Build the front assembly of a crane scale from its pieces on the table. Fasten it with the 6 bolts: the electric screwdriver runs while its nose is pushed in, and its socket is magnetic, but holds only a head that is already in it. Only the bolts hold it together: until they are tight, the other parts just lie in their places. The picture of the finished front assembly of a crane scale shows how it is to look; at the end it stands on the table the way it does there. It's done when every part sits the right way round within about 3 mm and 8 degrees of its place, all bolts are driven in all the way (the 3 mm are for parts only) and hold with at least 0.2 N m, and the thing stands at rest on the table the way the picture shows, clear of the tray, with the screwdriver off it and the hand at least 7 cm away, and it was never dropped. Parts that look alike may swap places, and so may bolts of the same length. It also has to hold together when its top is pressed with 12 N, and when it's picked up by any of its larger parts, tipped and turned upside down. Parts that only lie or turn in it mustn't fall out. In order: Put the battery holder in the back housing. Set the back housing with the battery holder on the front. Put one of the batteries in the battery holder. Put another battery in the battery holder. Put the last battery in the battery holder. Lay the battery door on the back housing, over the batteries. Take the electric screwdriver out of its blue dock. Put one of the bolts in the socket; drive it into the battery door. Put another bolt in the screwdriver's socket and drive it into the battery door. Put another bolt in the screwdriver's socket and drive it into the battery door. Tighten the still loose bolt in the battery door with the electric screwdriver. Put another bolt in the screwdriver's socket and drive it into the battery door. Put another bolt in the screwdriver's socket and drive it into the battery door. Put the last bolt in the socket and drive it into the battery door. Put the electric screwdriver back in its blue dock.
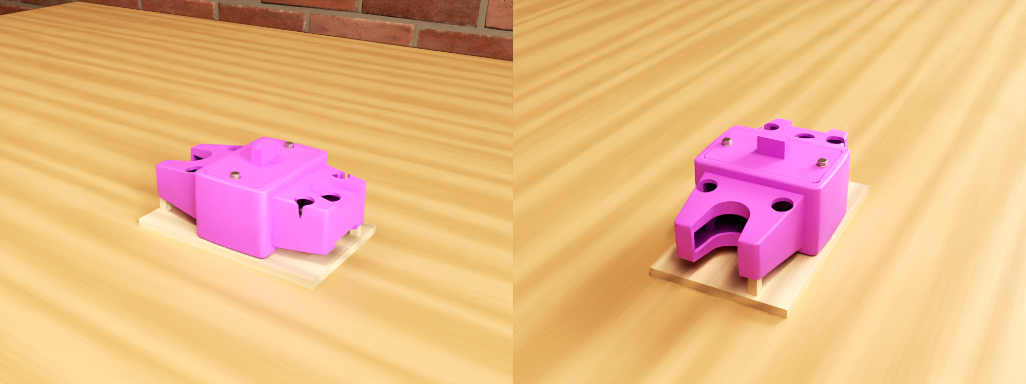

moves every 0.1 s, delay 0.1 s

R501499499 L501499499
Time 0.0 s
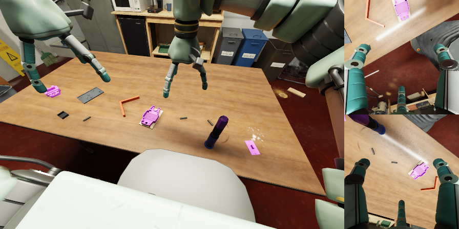C551 R510562338500600499402500522142t500418647i571541647m429541647e571514307 L438541320500600500598500478142t500582647i571459647m429459647e390484269

hold
hold
hold
L501498498
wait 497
B500502500
B500507500
B500513500
B500520500
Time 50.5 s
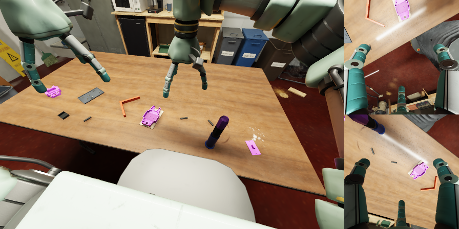C551 R509562339500600499402500522142t500418647i571541647m429541647e570514307 L437541320500600500598500478142t500582647i571459647m429459647e389484269

B500527500
B500534500
B500540500
B500545501
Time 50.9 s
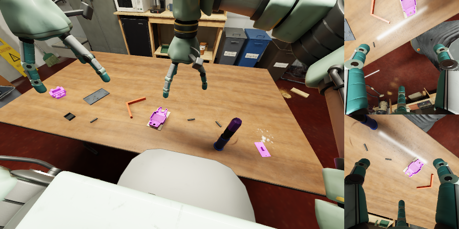C551 R511559339500600499402500521142t500418647i571541647m429541647e575511307 L440538321500600500598500478142t500582647i571459647m429459647e393481269

B500550501
B500554500
B500558500
B500561501
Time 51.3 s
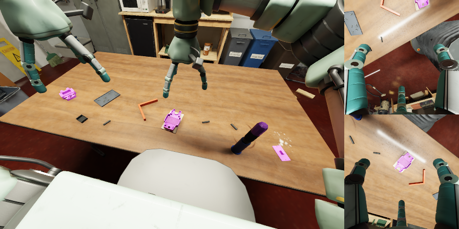C551 R505562338500600499403500523142t500418647i571541647m429541647e569514305 L433541321500600500597500477142t500582647i571459647m429459647e387484269

B500564501
B500565500
B500566500
B500567500
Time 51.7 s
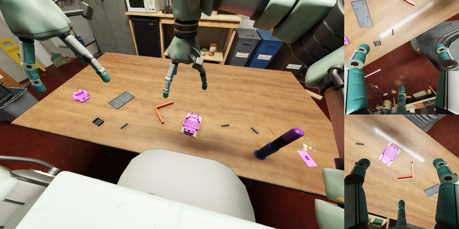C551 R507565336500600499403500522142t500418647i571541647m429541647e572517303 L435545319500600500597500477142t500582647i571459647m429459647e390487267

B500566501
B500565501
B500563501
B500560500
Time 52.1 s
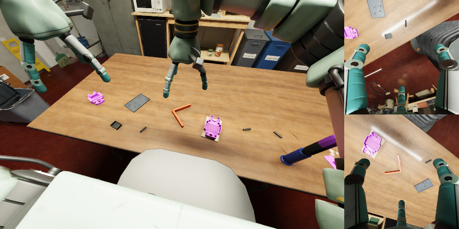C551 R503561338500600499402500520142t500418647i571541647m429541647e568513306 L431540319500600500598500480142t500582647i571459647m429459647e387483266

B500556500
B500553500
B500548500
B500543500
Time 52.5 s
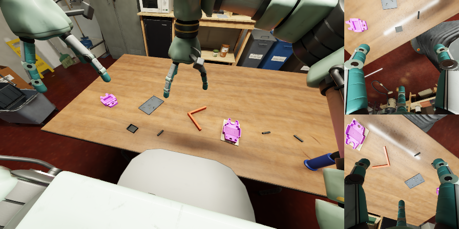C551 R503564339500600499402500522142t500418647i571541647m429541647e565516307 L431543321500600500598500478142t500582647i571459647m429459647e383485270

B500538501
B500532501
B500525500
B500518500
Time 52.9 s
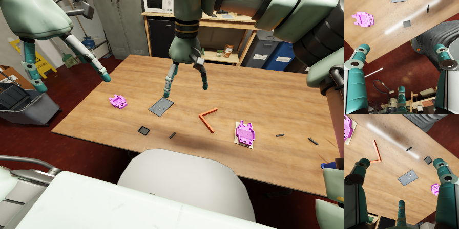C550 R505561338500600499402500521142t500418647i571541647m429541647e569513305 L434540319500600500598500479142t500582647i571459647m429459647e388482267

B500511500
hold
hold
hold
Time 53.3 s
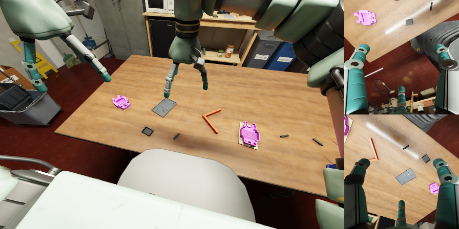C551 R509562337500600499402500521142t500418647i571541647m429541647e572514305 L438542318500600500598500478142t500582647i571459647m429459647e390484267

hold
hold
hold
hold
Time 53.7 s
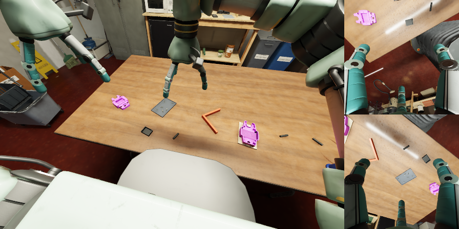C551 R508562337500600499402500521142t500418647i571541647m429541647e570514305 L436542319500600500598500478142t500582647i571459647m429459647e388484267

hold
hold
hold
hold
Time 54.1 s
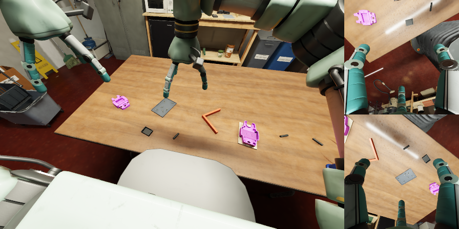C551 R509562337500600499402500521142t500418647i571541647m429541647e570514305 L437542319500600500598500478142t500582647i571459647m429459647e389484267

hold
hold
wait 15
L498499499500499500500
L494500499501498499500
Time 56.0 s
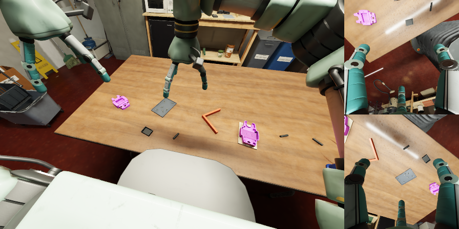C551 R509562337500600499402500521142t500418647i571541647m429541647e570514305 L437542319500600500598500478142t500582647i571459647m429459647e389484267

L488502498501496498500
L483504498501494497500
L479506498501493497500
L476509498501492496500e482516489
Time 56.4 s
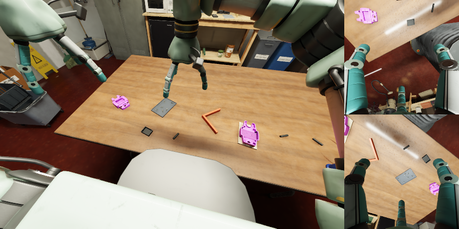C551 R508562337500600499402500521142t500418647i571541647m429541647e570514305 L433543319502600501599498483142t500582647i571459647m429459647e385487265

L473512497501491495500
L472516497501490494500
L471521496500490494500
L473526496500491493500
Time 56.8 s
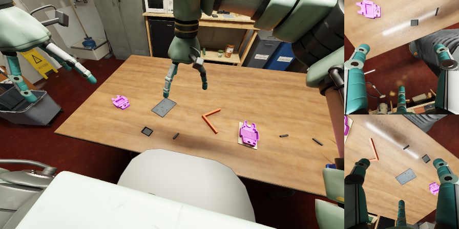C551 R509562337500600499402500521142t500418647i571541647m429541647e570514305 L423547318509600503599491494142t500582647i571459647m429459647e377495260

L476531497499491492500
L481535498498492491500
L486539499497493491500
L494543500497495492500e481549505
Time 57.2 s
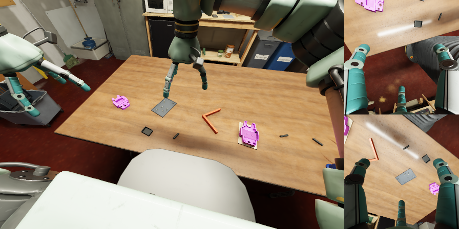C551 R509562337500600499402500521142t500418647i571541647m429541647e571514305 L414559318520598503598480506142t500582647i571459647m429459647e366511256

L502545502496498492500e484553512
L511546504496500492500e488556520
L519546505496502493500e493555526
L527544507497504494500e498553532
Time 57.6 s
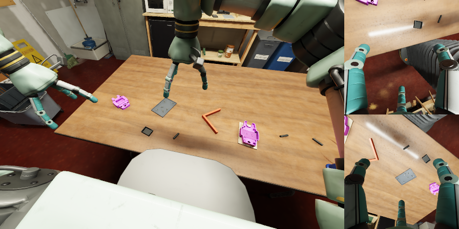C551 R509562337500600499402500521142t500418647i571541647m429541647e571515305 L414576319531595499595469511142t500582647i571459647m429459647e360530259

L535541507497507495500
L540537508497509497500
L544532508498511499500e515539547
Re498500501 L547527508500512500500e519530549
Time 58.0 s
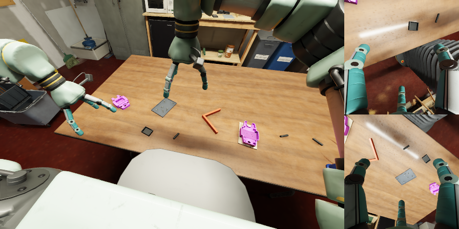C551 R509562337500600499402500521142t500418647i571541647m429541647e571514305 L426592322537593493593463506142t500582647i571459647m429459647e361548272

L548522507501513502500e523519549
L548519506502514504500e527515552
L548512505503515506500e531506553
L542511503504514507500e530500546
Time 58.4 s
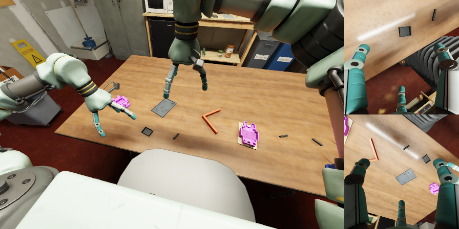C551 R509563337500600499402500521142t500418647i571541647m429541647e571515305 L443602325534593487593465490142t500582647i571459647m429459647e369558290

L537508502505513508500e531494542
L532506502506513508500e530490538
L528503502507512509500e530486534
L523503503507511509500e529485530
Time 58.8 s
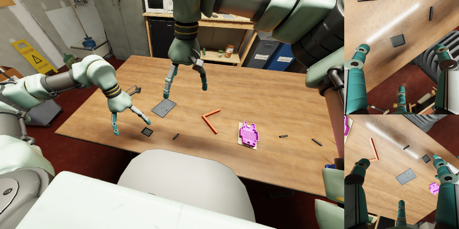C550 R509562337500600499402500521142t500418647i571541647m429541647e571514306 L456605326522597487593475473142t500582647i571459647m429459647e380556305

Re498500500 L520500503507509508500e527482526
L515501502506508508500
L512500502506507508500e522484518
L509497503506506507500
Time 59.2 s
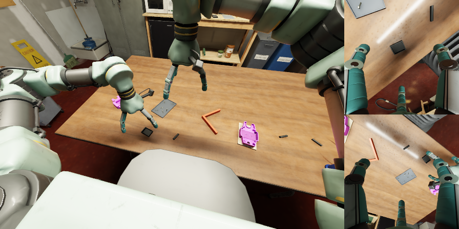C550 R509563337500600499402500521142t500418647i571541647m429541647e571515306 L463607328510599493591488460142t500582647i571459647m429459647e390551315

L507498502505505505500e515485511
Re499502501 L505498501503504504500
L503498500502502503500e508492505
L502500499501501502500
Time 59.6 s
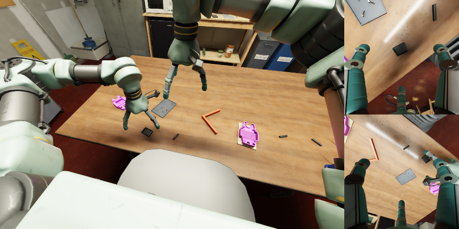C551 R509563336500600499402500522142t500418647i571541647m429541647e571515304 L466608329502600499588498452142t500582647i571459647m429459647e396546320

hold
hold
hold
hold
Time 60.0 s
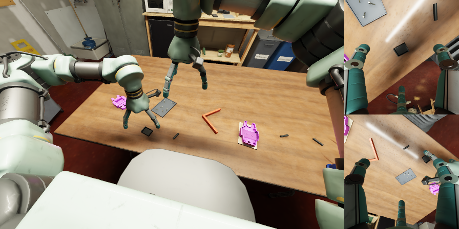C550 R509561337500600499402500521142t500418647i571541647m429541647e570513306 L466605329500600500588500452142t500582647i571459647m429459647e397543320

hold
L500499499
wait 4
Lt500498500i498501500m502501500
L501500499t500496501i494503502m506503502
L501501498t500487504i483510505m517510505
L502503499t500478504i471517505m529517505
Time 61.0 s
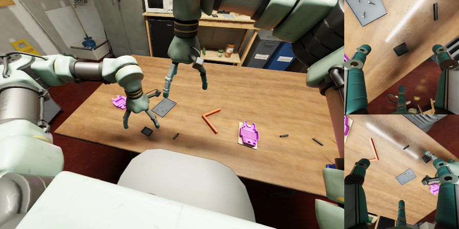C550 R509561337500600499402500521142t500418647i571541647m429541647e570513306 L466606329500600500588500452141t500579647i568461647m432461647e397543320

L502505499t500469504i461523502m539523502
L502508499t500477501i471517499m529517499
L501509499t500480497i475514494m525514494
L501510499t500482493i481511488m519511488
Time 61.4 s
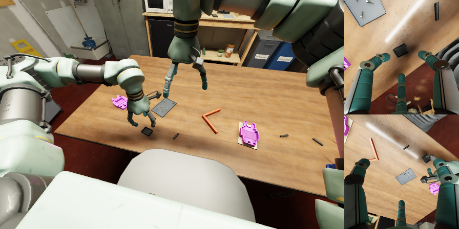C550 R509561337500600499402500521142t500418647i571541647m429541647e570513306 L466608329500600500588500452063t500548651i530483651m470483651e397544321

L501511499t500476490i481511486m519511486
L501511498t500508498i519489500m481489500
L500510498t500509500i517490502m483490502
L500510498t500505496i514492494m486492494
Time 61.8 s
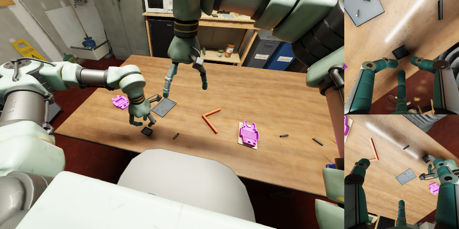C550 R509561337500600499402500521142t500418647i571541647m429541647e570513306 L466613329500600500588500452041t500535645i522487643m478487643e397547321

L500512498t500497494i506496497m494496497
L500515498t500497495i501500495m499500495
L500516498t500498494i499500496m501500496
L500515498
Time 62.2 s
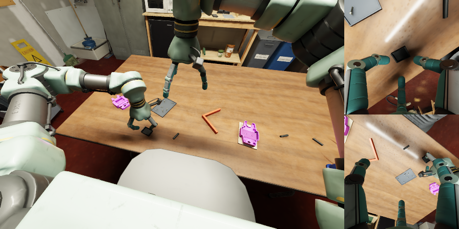C550 R509561337500600499402500521142t500418647i571541647m429541647e570513306 L466618329500600500588500452057t500537640i531482639m469482639e397550321

L500512498t500498496
L500507499t500498500i499501500m501501500
Lt500497501i494504497m506504497
Lt500492499i488507494m512507494
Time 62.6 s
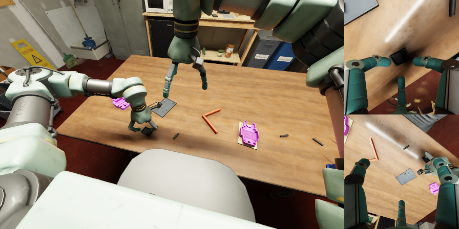C550 R509561337500600499402500521142t500418647i571541647m429541647e570513306 L466623329500600500588500452050t500534636i528483635m472483635e397553321

L501499499t500503501i502499500m498499500
Lt500502498i505497502m495497502
hold
hold
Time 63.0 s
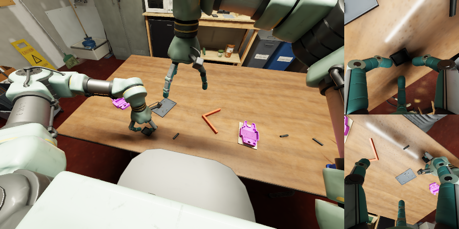C550 R509561337500600499402500521142t500418647i571541647m429541647e570513306 L466623329500600500588500452047t500533635i527484634m473484634e397553321

hold
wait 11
L501505499
L501513498501501500500
L501521498
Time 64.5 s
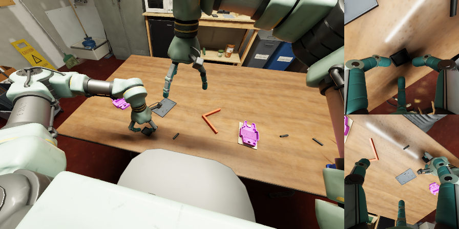C550 R509561337500600499402500521142t500418647i571541647m429541647e570513306 L466624329500600500588500452050t500533634i528483634m472483634e397553321

L501523499
L501520500
L500516500
L500509500
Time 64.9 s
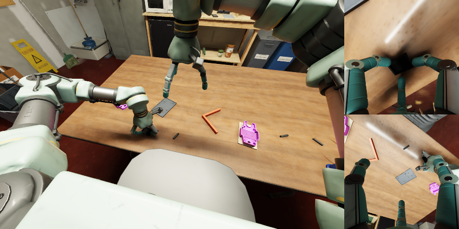C550 R509561337500600499402500521142t500418647i571541647m429541647e570513306 L466632329500600500587500451050t500533634i528483634m472483634e398558321

hold
hold
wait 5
L501499499
L501501499
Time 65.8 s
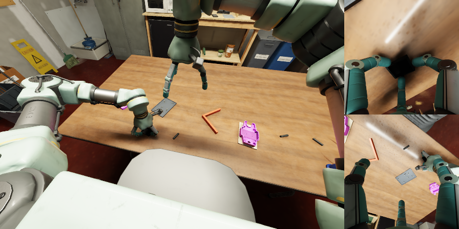C550 R509561337500600499402500521142t500418647i571541647m429541647e570513306 L466634329500600500587500451050t500533634i528483634m472483634e398560321

L501503499
L501504499
L501504499
L501499499
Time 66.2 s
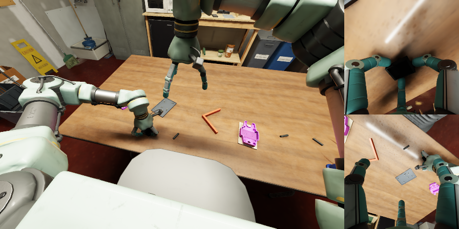C550 R509561337500600499402500521142t500418647i571541647m429541647e570513306 L466635329500600500587500451050t500533634i528483634m471483634e399560321

hold
Lm499500501
Li501500500
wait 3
L500498498
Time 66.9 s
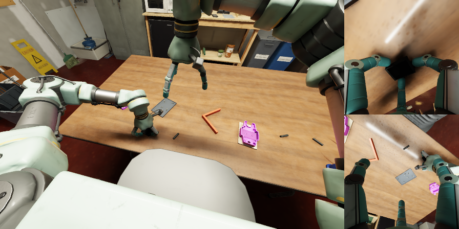C550 R509561337500600499402500521142t500418647i571541647m429541647e570513306 L466635329500600500587500451051t500533634i529483634m471483634e399560321

L501497498i499500499m500501500
Lt500495498i495503498m504503498
hold
Lt500496499
Li499500500m503501500
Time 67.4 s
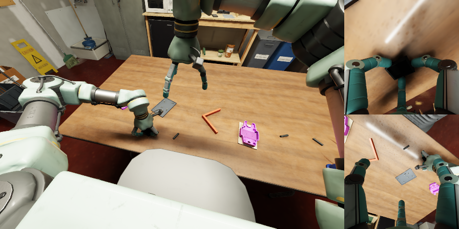C550 R509561337500600499402500521142t500418647i571541647m429541647e570513306 L466635329500600500587500451044t500530633i526485633m473485633e399560321

Lt500502501i497501499m503501499
Li497502498m504502498
Lt500499499i494504498m506503498
Lt500497498
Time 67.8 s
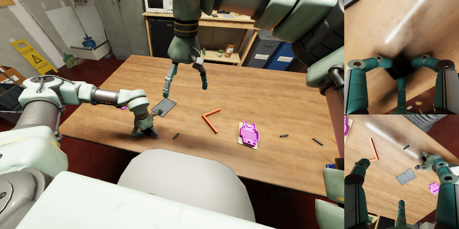C550 R509561337500600499402500521142t500418647i571541647m429541647e570513306 L466635329500600501587500451043t500530633i525486633m475486633e399560321

hold
hold
hold
Li494501498m506502498
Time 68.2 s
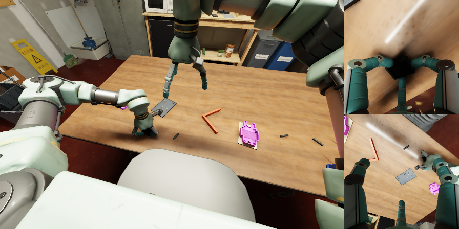C550 R509561337500600499402500521142t500418647i571541647m429541647e570513306 L466635329500600501587500451041t500529632i525487633m475487633e399560321

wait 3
L500497499
L500494499i493501498
L500487499t500499500
L501481499
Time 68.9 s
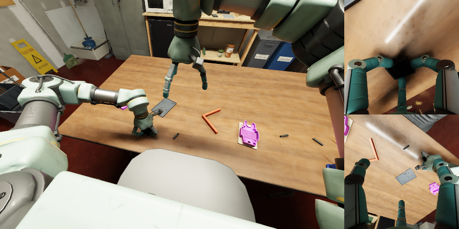C550 R509561337500600499402500521142t500418647i571541647m429541647e570513306 L466634329500600501587500451041t500529632i525487633m475487633e398560321

L501478498
L501479498
L500486498
L500493498m507501497
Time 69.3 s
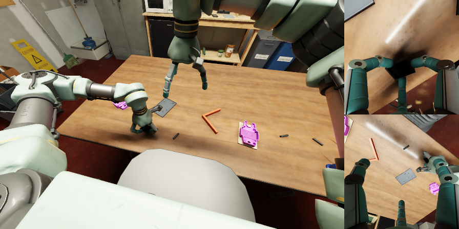C550 R509561337500600499402500521142t500418647i571541647m429541647e570513306 L466627329501600501587500451041t500529633i525487633m475487633e398556321

hold
L501498499
Li493502497
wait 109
L501496499
L501492499
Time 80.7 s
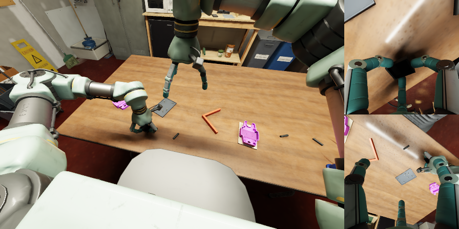C550 R509561337500600499402500521142t500418647i571541647m429541647e570513306 L466626329500600501587500451041t500529633i525487633m475487633e398555321

L498486502500498499500
L494481506501495499500
L486478514502490498500
L479477522503484497500
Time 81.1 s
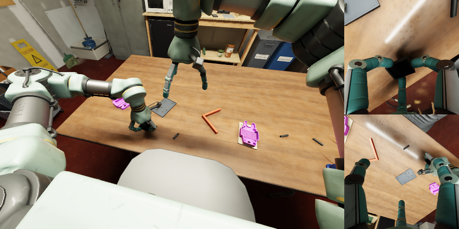C550 R509561337500600499402500521142t500418647i571541647m429541647e570513306 L465622330501600501589499454041t500529633i525487633m475487633e396553320

L472480529503478495500
L467484535504474494500
L463489537504473493500
L462494538504472493500
